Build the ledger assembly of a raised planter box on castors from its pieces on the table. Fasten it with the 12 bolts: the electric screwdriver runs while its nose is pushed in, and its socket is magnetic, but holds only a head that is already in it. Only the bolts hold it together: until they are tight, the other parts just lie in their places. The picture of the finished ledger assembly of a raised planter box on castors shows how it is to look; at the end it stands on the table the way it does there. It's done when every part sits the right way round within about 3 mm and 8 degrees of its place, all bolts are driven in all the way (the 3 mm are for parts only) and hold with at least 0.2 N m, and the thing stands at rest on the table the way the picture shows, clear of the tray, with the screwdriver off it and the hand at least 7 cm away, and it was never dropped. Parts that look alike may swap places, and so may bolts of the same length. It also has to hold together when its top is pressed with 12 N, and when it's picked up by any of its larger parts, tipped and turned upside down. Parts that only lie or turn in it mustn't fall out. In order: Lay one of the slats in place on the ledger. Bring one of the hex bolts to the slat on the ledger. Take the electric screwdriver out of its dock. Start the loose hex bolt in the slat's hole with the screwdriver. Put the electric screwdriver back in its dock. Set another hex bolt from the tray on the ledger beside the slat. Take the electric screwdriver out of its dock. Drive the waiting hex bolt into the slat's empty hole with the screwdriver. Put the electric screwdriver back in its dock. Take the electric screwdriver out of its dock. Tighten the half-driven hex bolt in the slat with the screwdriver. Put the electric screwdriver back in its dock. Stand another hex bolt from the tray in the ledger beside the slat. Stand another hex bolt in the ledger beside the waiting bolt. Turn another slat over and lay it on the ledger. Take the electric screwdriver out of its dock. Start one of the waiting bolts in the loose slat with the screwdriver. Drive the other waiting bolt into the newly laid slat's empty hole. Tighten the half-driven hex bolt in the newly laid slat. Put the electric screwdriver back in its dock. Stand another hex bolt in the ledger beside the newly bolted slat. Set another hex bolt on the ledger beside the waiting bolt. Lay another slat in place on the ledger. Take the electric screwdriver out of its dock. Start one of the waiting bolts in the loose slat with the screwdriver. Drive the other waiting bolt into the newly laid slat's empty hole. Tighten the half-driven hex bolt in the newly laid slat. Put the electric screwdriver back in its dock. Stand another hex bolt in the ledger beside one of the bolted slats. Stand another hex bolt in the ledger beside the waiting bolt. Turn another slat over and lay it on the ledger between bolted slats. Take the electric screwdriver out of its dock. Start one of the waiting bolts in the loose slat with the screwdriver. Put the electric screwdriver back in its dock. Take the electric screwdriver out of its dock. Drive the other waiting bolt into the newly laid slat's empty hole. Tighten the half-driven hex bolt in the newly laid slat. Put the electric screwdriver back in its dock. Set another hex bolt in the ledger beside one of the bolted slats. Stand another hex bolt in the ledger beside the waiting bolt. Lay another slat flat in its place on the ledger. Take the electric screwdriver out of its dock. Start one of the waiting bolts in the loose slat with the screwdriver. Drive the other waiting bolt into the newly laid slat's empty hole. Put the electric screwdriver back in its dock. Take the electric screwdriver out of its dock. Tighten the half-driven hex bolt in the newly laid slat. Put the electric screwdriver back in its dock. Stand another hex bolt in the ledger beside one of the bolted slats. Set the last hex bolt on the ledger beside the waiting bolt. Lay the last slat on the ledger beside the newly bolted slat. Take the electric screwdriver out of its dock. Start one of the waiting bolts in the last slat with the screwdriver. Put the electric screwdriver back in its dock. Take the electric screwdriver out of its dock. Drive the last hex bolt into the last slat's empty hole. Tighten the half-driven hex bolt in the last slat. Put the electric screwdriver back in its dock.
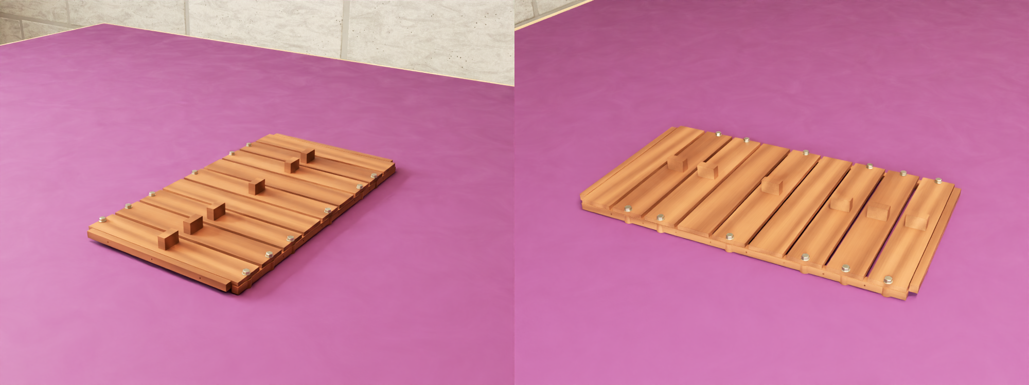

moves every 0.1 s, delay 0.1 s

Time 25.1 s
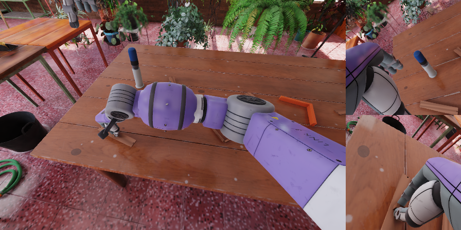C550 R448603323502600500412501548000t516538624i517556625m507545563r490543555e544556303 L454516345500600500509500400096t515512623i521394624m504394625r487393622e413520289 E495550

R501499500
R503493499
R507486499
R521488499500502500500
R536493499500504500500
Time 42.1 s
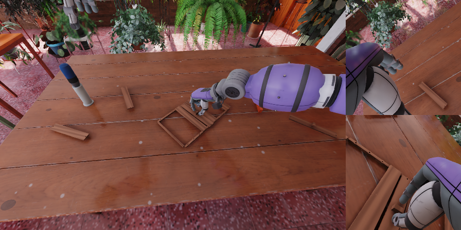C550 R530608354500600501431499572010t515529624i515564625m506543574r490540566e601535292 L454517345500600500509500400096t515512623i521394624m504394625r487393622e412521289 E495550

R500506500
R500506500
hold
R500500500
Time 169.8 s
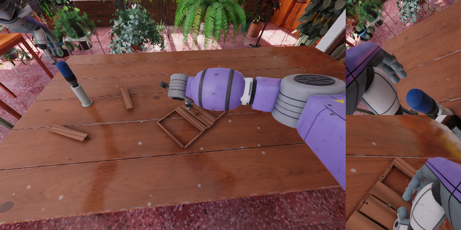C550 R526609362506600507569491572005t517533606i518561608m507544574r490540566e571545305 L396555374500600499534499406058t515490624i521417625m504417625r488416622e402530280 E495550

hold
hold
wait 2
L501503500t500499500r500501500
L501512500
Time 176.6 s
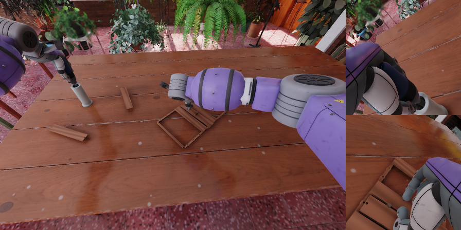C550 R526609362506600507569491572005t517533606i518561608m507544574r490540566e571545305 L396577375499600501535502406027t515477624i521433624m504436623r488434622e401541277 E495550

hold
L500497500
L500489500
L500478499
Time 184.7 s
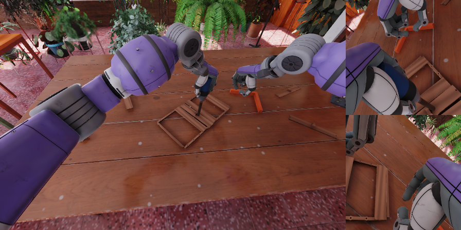C550 R567583358500600500470500596005t517533607i518561608m507544574r490540566e618526274 L531579352497600499418497442027t516476624i522433625m504436623r488434622e453548298 E495550

L499500502
L498499502
hold
L498499502
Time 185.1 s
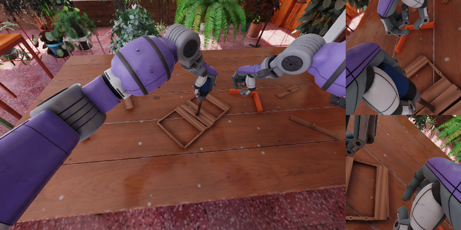C550 R567583358500600500470500596005t517533607i518561608m507544574r490540566e618526274 L530580353497600499418497442027t516476624i522433625m504436623r488434622e453548298 E495550

hold
L499499501
hold
hold
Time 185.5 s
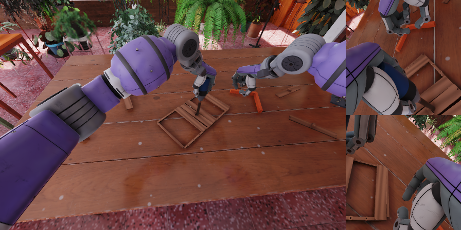C550 R567583358500600500470500596005t517533607i518561608m507544574r490540566e618526274 L530580353497600499418497442027t516476624i522433625m504436623r488434622e453548298 E495550

L500497500
L501493499
L501490498
L500489499e497493503
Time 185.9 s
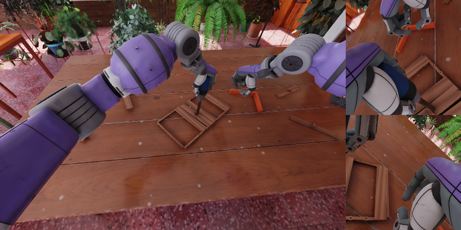C550 R567583358500600500470500596005t517533607i518561608m507544574r490540566e618526274 L530579353497600499418497442027t516476624i522433625m504436623r488434622e453547298 E495550

Re500498500 L499491500
hold
hold
hold
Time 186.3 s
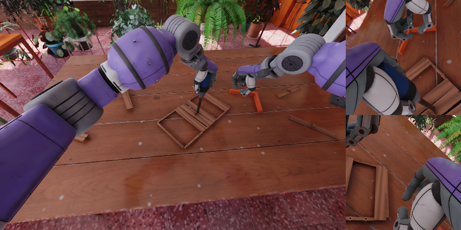C550 R567583358500600500470500596005t517533607i518561608m507544574r490540566e618526274 L530576353497600499418497442027t516476624i522433625m504436623r488434622e452545299 E495550

hold
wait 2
Li498518494
hold
hold
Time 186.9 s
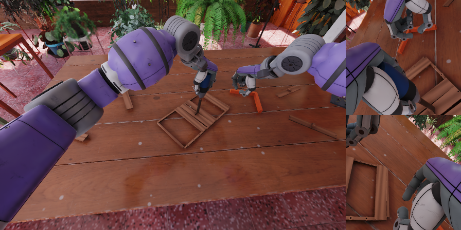C550 R567583358500600500470500596005t517533607i518561608m507544574r490540566e618526274 L530576353497600499418497442027t516476624i521433625m504436623r488434622e452545299 E495550

Li500517494
hold
hold
L498496504
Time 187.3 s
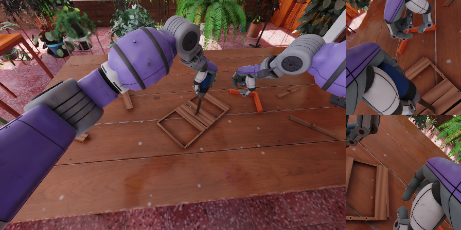C550 R567583358500600500470500596005t517533607i518561608m507544574r490540566e618526274 L530576353497600499418497442027t516476624i521433624m504436623r488434622e452545299 E495550

L496493511
L492493520
L489497528
L489500528t502473491
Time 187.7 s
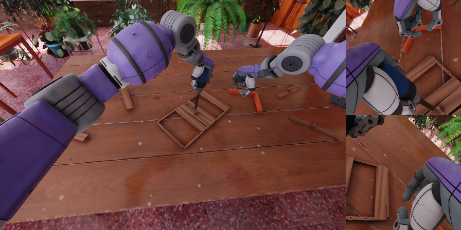C550 R567583358500600500471500596005t517533607i518561608m507544574r490540566e618526274 L527574359497600499418497442027t516476624i521433624m504436623r488434622e454543300 E495550

L491502523
L495500513
hold
L500499500500500501500
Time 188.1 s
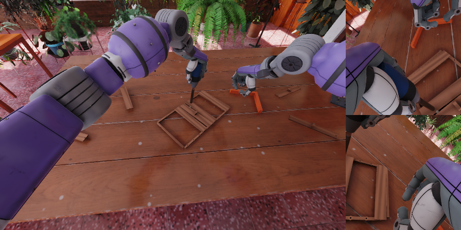C550 R567583358500600500470500596005t517533607i518561608m507544574r490540566e618526274 L524575368497600499418497442027t515476624i521433624m504435623r488434622e458539300 E495550

hold
hold
hold
hold
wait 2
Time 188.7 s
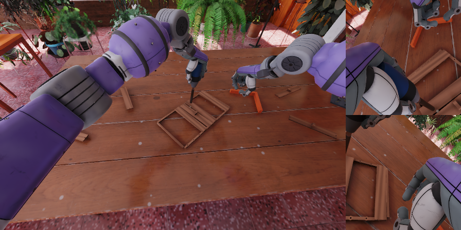C550 R567583358500600500470500596005t517533607i518561608m507544574r490540566e618526274 L524575368496600499418496442027t515476624i521433624m504435623r488434622e458539300 E495550

L500501500
L500503499
L500504498
L500504498
L500504499
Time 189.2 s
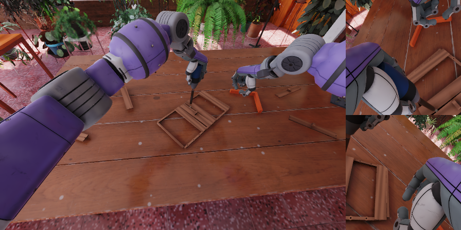C550 R567583358500600500470500596005t517533607i518561608m507544574r490540566e618526274 L524577367496600499418496442027t515476624i521433624m504435623r488434622e458540300 E495550

L500504499
L499504499
L500503499
L500503499
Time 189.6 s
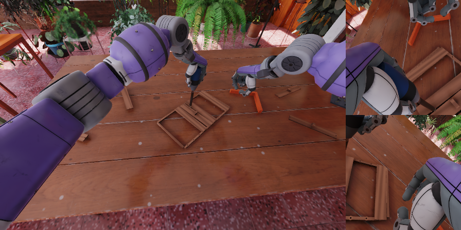C550 R567583358500600500470500596005t517533607i518561608m507544574r490540566e618526274 L524579367496600499418496442027t515476624i521433624m504435623r488434622e457542300 E495550

L500504499
L500504500
L500503500
L500499500t503473491
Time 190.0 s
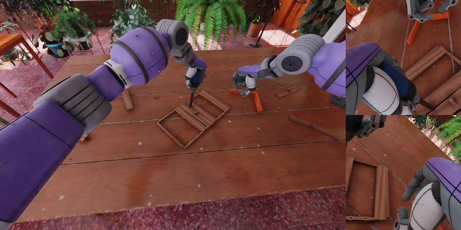C550 R567583358500600500470500596005t517533607i518561608m507544574r490540566e618526274 L524581367497600499418496442027t515476624i521433624m504436623r488434622e457543300 E495550

hold
hold
hold
hold
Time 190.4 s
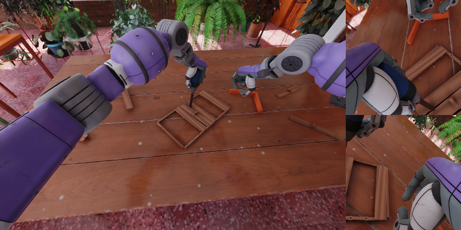C550 R567583358500600500470500596005t517533607i518561608m507544574r490540566e618526274 L524581367496600499418496442027t515476624i521433624m504435623r488434622e457543300 E495550

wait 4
L500500500
L499501500
L499502500
L500504500
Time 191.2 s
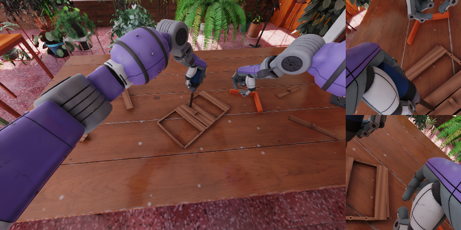C550 R567583358500600500470500596005t517533607i518561608m507544574r490540566e618526274 L524581367496600499418496442027t515476624i521433624m504436623r488434622e457543300 E495550

L500504500
Lt504473491
L499502500
L499499500
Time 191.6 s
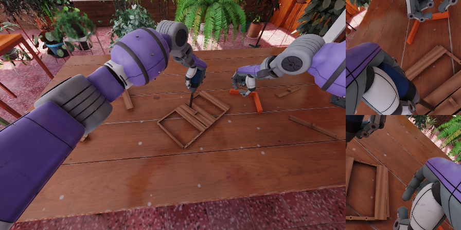C550 R567583358500600500470500596005t517533607i518561608m507544574r490540566e618526274 L524581367497600499418496442027t515476624i521433624m504436623r488434622e457543300 E495550

L500497500
L500495500i499518494
L500491501
L500488502
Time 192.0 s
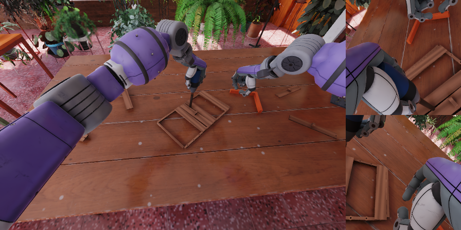C550 R567583358500600500470500596005t517533607i518561608m507544574r490540566e618526274 L524581366496600499418496442027t516476624i521433624m504436623r488434622e457543300 E495550

L501487503
L501487503
L500490502e499491502
Lt502474491
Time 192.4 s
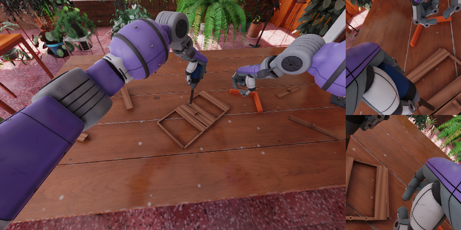C550 R567583358500600500470500596005t517533607i518561608m507544574r490540566e618526274 L524576368496600499418496442027t516476624i520433624m504436623r488434622e458540300 E495550

hold
hold
hold
hold
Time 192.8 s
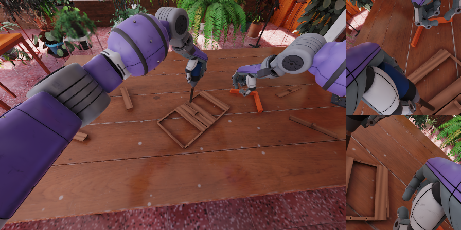C550 R567583358500600500471500596005t517533607i518561608m507544574r490540566e618526274 L524575368496600499418496442027t516476624i520433624m504436623r488434622e458538301 E495550

hold
hold
L499496500
L496493501
L489494503500500499500
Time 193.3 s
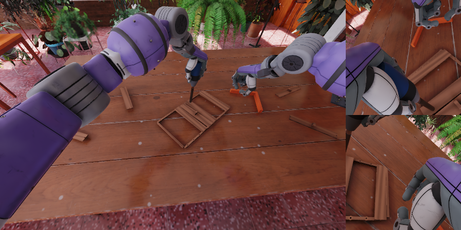C550 R567583358500600500470500596005t517533607i518561608m507544574r490540566e618526274 L523574368496600499418496442027t516476624i520433624m504436623r488434622e458538301 E495550

L481499506
L479501507500499499500
L483500505
L490499502
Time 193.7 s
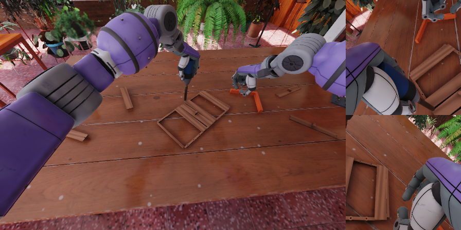C550 R567583358500600500470500596005t517533607i518561608m507544574r490540566e618526274 L516574370498600499419498442027t516476624i520433624m504436623r488434622e454538301 E495550

L497499500
hold
hold
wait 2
L500500500
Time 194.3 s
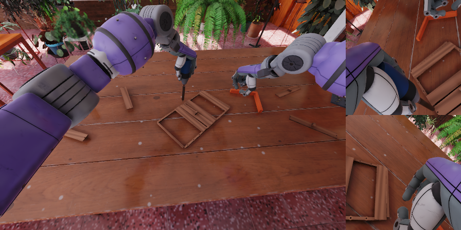C550 R567583358500600500470500596005t517533607i518561608m507544574r490540566e618526274 L514574371498600499419498442027t516476624i520433624m504436623r488434622e452539300 E495550

L499502499
L499504498
L499504498
L499504498
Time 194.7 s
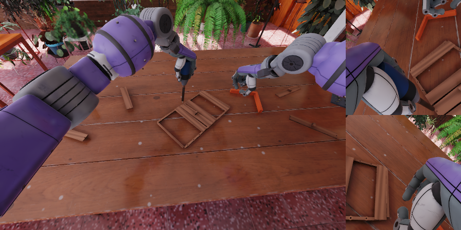C550 R567583358500600500470500596005t517533607i518561608m507544574r490540566e618526274 L514575370498600499419498442027t516476624i520433624m504436623r488434622e451539300 E495550

L499504498
L500504499
L500504500
L500504500
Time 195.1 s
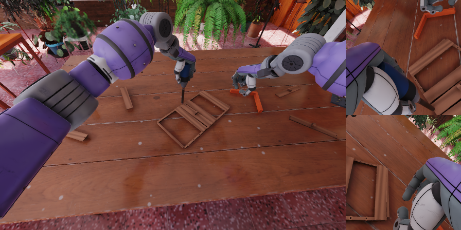C550 R567583358500600500470500596005t517533607i518561608m507544574r490540566e618526274 L514577370498600499419498442027t516476624i520433624m504436623r488434622e451541300 E495550

L500504500
L500504500m500504499
L501504500
L501503500
